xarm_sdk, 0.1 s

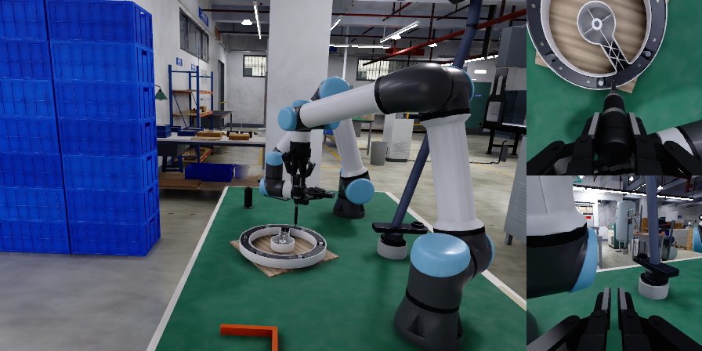R 204 -220 149, -94 34 0, 34 94 0, 8. L 342 -118 233, 0 -1 -100, 77 -64 0, 29. Camera 462 1150 542, 1 -97 -23, -100 -2 3
right.set_servo_cartesian([203.5, -219.9, 148.6, -85.0, -89.7, 65.1])
right.set_gripper_position(80)
left.set_servo_cartesian([341.7, -117.6, 233.1, 179.7, 0.2, 50.4])
left.set_gripper_position(291)

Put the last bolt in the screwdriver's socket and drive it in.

right.set_servo_cartesian([203.6, -219.9, 148.7, -85.3, -89.8, 65.4])
right.set_gripper_position(90)
left.set_gripper_position(1)
